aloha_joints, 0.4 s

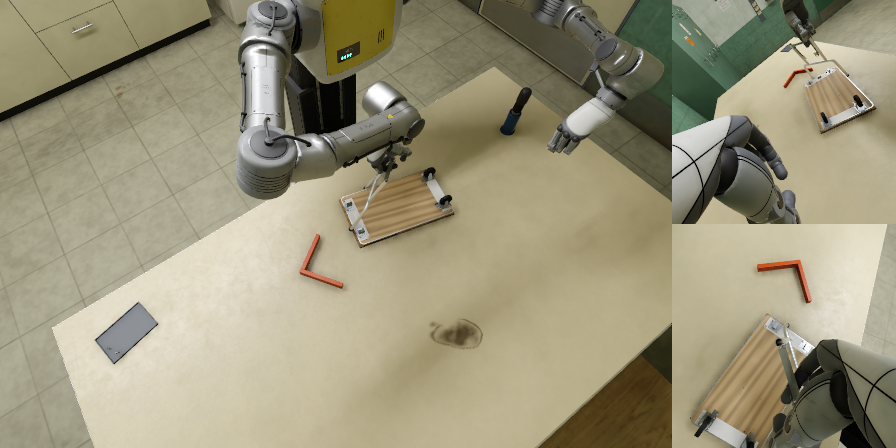R joints 85 52 -89 129 -98 69 21, 395 -63 986, 17 64 -75, -21 -72 -66, 4, tips 17 36 122, 18 66 124, 7 46 80, -11 43 71. L joints 42 59 -27 100 101 -84 -51, 607 301 999, 0 0 -100, 0 100 0, 5, tips 17 -36 122, 19 -67 124, 7 -47 80, -11 -44 71. Torso joints 774. Base. Camera 880 -543 1894, -42 23 -88, 56 83 -5
[0.727, 1.023, -0.474, 1.738, 1.762, -1.471, -0.888, 0.05, 0.017, -0.036, 0.122, 0.019, -0.067, 0.124, 0.007, -0.047, 0.080, -0.011, -0.044, 0.071, 1.475, 0.900, -1.555, 2.259, -1.709, 1.212, 0.369, 0.04, 0.017, 0.036, 0.122, 0.018, 0.066, 0.124, 0.007, 0.046, 0.080, -0.011, 0.043, 0.071, 0.774, 0.000, 0.000, 0.000]

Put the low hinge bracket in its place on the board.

[0.727, 1.023, -0.474, 1.739, 1.762, -1.471, -0.888, 0.05, 0.017, -0.035, 0.123, 0.019, -0.067, 0.124, 0.007, -0.047, 0.080, -0.011, -0.044, 0.070, 1.528, 0.938, -1.530, 2.274, -1.646, 1.251, 0.278, 0.04, 0.017, 0.035, 0.122, 0.018, 0.066, 0.123, 0.007, 0.047, 0.080, -0.011, 0.043, 0.071, 0.775, 0.000, 0.000, 0.000]
